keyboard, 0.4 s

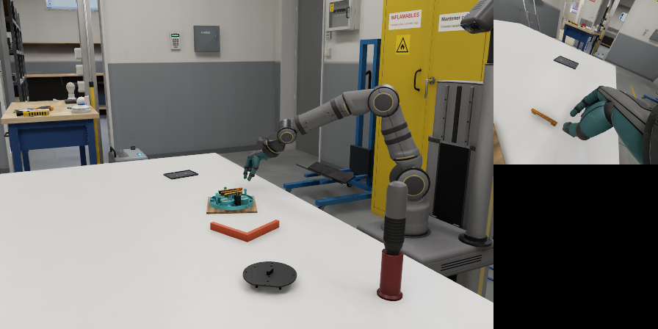R 0 402 1493, -38 90 -20, -44 1 90, 7, tips 13 25 104, 13 53 105, 6 37 62. Base. Camera 448, 0 23 97, 100 1 0

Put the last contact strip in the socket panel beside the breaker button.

> f3
